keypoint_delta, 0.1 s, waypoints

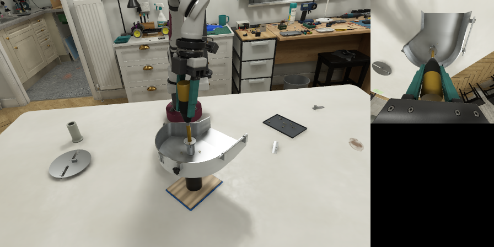R -29 318 540, -17 98 -14, 63 0 -77, 36. Camera 613, -5 56 83, 100 9 0

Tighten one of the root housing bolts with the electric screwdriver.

R499490500504500491491500506
